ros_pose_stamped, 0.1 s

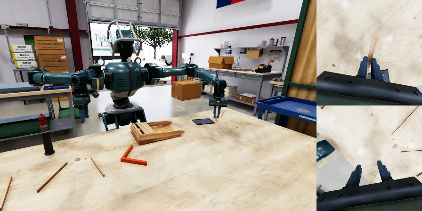R 321 -331 171, 1 0 -100, 90 -43 1, 44. L 546 444 118, 0 0 -100, -69 -72 -1, 11. Base. Camera 1266 -383 512, -84 45 -30, 48 88 1
right_pose: {position: {x: 0.3206, y: -0.3313, z: 0.1710}, orientation: {x: 0.846, y: 0.533, z: 0.003, w: 0.001}}
right_gripper: {position: 0.0443}
left_pose: {position: {x: 0.5465, y: 0.4435, z: 0.1175}, orientation: {x: -0.928, y: 0.373, z: -0.001, w: 0.002}}
left_gripper: {position: 0.0115}
base: {forward: 0.0000, left: 0.0000, turn_left: 0.000}

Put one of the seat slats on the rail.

right_pose: {position: {x: 0.3207, y: -0.3306, z: 0.1711}, orientation: {x: 0.846, y: 0.533, z: 0.003, w: 0.001}}
left_pose: {position: {x: 0.5469, y: 0.4442, z: 0.1173}, orientation: {x: -0.928, y: 0.373, z: -0.002, w: 0.003}}
left_gripper: {position: 0.0088}
base: {forward: -0.0003, left: -0.0295, turn_left: 0.000}
